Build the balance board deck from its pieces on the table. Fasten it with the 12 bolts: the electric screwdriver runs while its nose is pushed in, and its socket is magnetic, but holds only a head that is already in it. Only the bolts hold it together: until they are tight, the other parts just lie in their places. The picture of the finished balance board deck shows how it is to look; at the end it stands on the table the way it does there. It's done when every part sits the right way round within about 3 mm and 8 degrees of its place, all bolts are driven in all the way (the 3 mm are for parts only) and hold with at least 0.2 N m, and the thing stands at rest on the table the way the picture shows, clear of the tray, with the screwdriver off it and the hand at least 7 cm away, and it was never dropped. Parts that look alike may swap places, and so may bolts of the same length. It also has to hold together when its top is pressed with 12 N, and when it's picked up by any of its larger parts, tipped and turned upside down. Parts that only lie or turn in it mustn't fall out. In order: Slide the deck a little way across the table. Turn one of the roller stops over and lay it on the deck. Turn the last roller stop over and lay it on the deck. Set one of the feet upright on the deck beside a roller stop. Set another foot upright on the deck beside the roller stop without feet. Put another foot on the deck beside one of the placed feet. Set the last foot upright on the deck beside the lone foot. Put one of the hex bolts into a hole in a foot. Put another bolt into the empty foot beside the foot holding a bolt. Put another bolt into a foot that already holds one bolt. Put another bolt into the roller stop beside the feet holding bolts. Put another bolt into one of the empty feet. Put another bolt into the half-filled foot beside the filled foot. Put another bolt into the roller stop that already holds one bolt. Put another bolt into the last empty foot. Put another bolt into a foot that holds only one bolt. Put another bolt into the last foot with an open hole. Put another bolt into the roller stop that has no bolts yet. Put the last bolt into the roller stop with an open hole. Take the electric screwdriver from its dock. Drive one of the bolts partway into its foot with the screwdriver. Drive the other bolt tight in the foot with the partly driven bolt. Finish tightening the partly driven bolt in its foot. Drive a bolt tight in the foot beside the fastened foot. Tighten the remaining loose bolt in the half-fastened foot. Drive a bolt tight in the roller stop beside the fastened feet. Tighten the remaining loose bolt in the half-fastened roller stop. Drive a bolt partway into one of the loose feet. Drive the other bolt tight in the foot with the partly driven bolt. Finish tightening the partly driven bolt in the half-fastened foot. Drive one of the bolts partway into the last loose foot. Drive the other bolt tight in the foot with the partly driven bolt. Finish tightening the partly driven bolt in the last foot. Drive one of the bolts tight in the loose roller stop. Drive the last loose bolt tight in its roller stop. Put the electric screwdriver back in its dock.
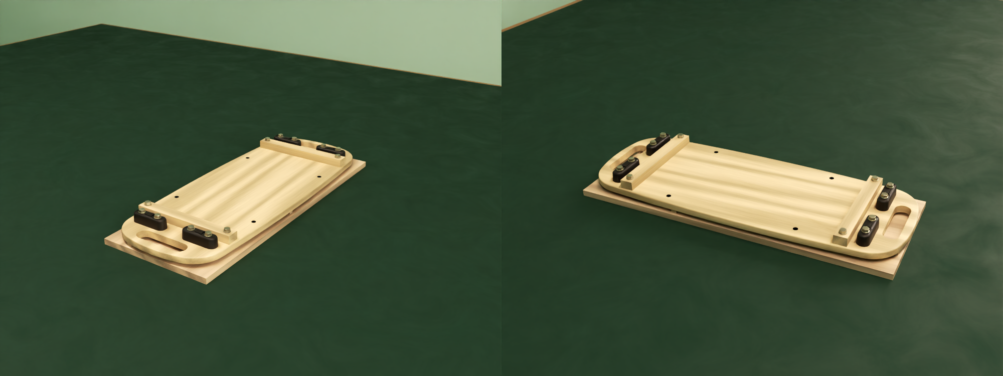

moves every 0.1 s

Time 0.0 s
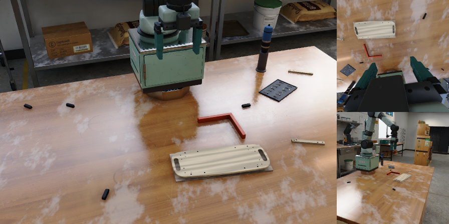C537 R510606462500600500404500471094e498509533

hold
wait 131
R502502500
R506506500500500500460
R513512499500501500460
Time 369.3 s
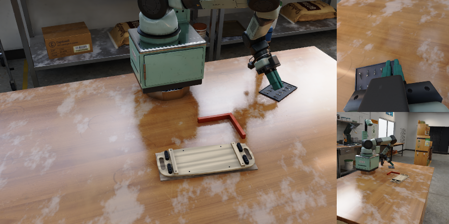C537 R615683539541566438424488436010e579583523

R498509500
R499507500499500500500
R499503499
hold
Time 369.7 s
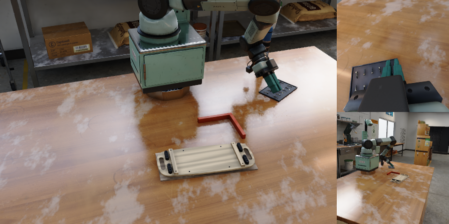C537 R614686539542564436424487436010e581586525

hold
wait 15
R500501500
R500504499
R500506499
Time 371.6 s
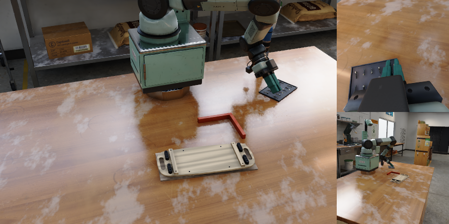C537 R614686538542564436424487436010e581586525

R500506499
R500505500
R500505500e500507498
R500504500
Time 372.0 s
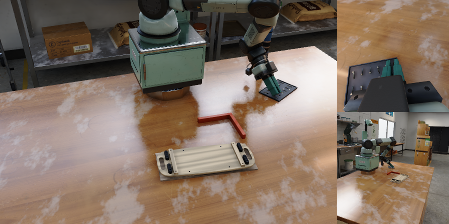C537 R614688538542564436424487436010e581588525

R499503499
R499502500
hold
hold
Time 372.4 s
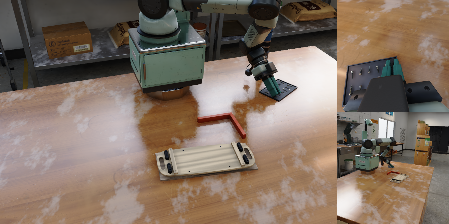C537 R613690538542564436424487436010e581589525

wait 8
R500500500500500500497
hold
hold
R500500500500500500497
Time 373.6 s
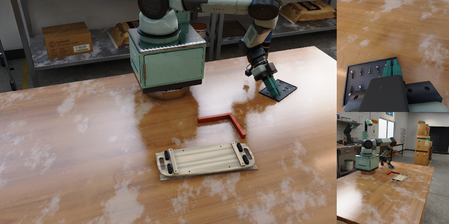C537 R613690538542564436424487436006e581589525

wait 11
R501498500
R500495499
R498490496501500501500
R496485492503499502500
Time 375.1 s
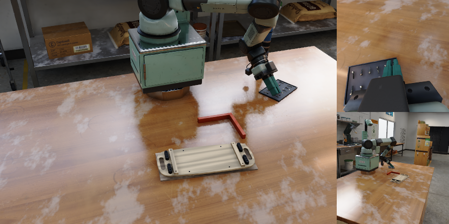C537 R613688538542565436424487436006e580587524

R493480484506498504500
R488478476509498506500
R484479469511497509500
R480480465513496511500
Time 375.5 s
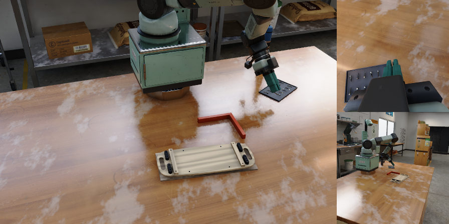C537 R609679529538575446427488432006e571573510

R477483463515495512500
R475485461515495513500
R476487461515495513500
R477489461515495514500
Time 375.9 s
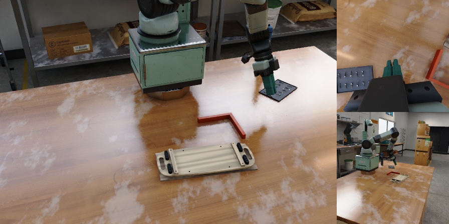C537 R599673513527590465434491425006e549557494

R477490461514495514500
R478491461514494514500e460484483
R477493459514494515500
R477497460513494515500e465512473
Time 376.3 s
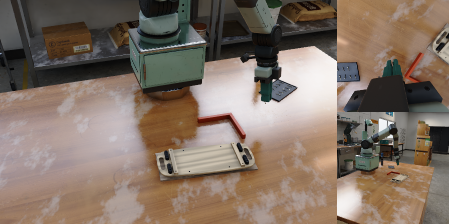C537 R589669497510599486442494419006e533550487

R476500462513494515500
R477503463513493515500
R478506461512493516500
R478509459511493517500
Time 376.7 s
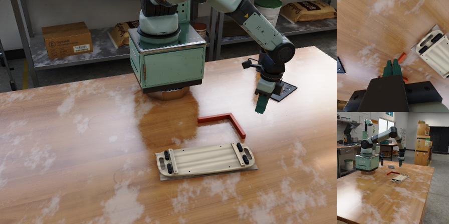C537 R580670481489599504450498414006e522560476

R477511458511493517500e499537484
R476512458510493516500
R478515461509493515500
R482517466508493514500
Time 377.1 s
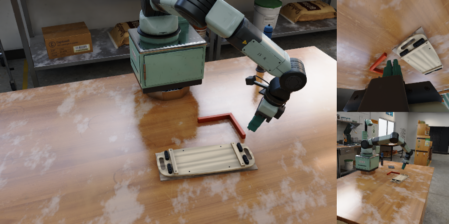C537 R570675464466593517458501409006e524575471

R485517474506495512500
R488515480504496509500
R493512488502497506500
R497509494
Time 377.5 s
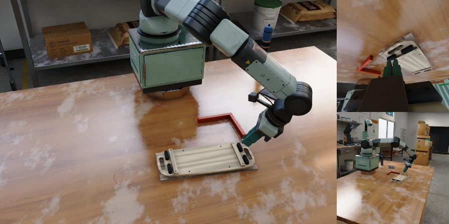C537 R565681456454586521463503407006e529587471

hold
R499502499
hold
hold
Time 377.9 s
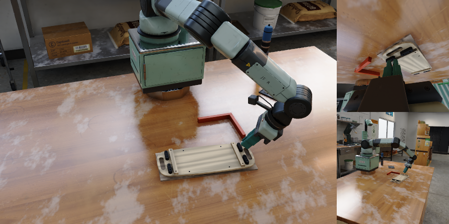C537 R565682455453586521464503407006e529588471

hold
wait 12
R500502500
R500504501500500501500
R500505501
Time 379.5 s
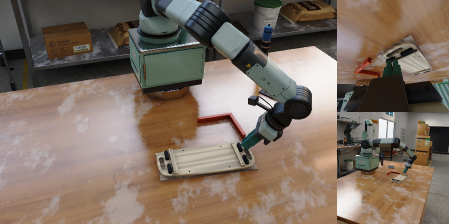C537 R565683455452585521464502407006e530588471

hold
R500501500
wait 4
R499499500
hold
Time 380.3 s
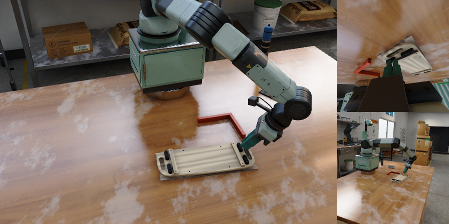C537 R565684456452585521464502407006e530589471

hold
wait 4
R500501500
R500502500
R500503500
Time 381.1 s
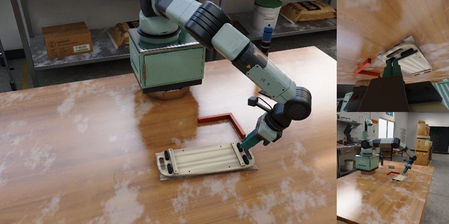C537 R565684455452585521464502407006e530589471

hold
R500502500
R500502500
R500502500
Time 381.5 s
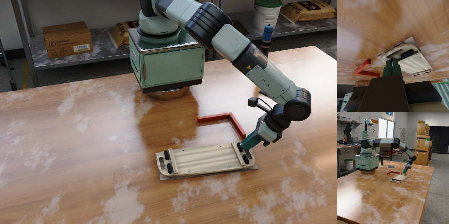C537 R565685455452585521464502407006e530589471

R500502500
R500502500
R500502500
R500502500
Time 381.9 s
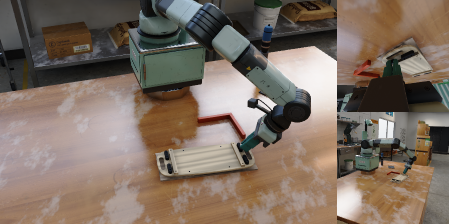C537 R565686455452585521464502407006e530590471

R500502500
R500502500
R500502500
R500502500
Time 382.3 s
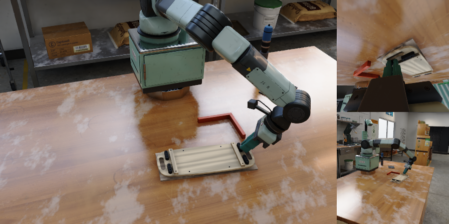C537 R565687455452585521464502407006e531590471

R500502500
R500502500
R500502500
hold
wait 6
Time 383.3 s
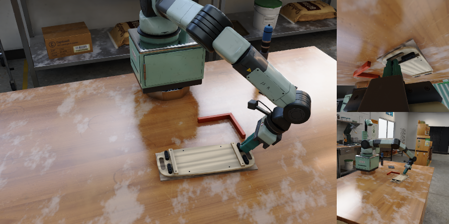C537 R565687455452585521464502407006e531591471

hold
Re536471522
hold
hold
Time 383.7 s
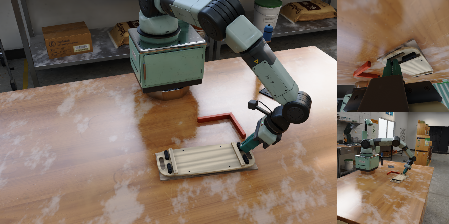C537 R565687456452585521464502407006e539585476

hold
R500500500
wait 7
R501500499
hold
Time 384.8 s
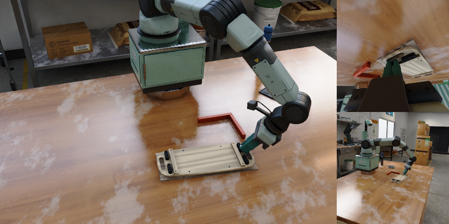C537 R565687455452585521464502407006e540584477

R501500499
hold
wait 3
R500501501
hold
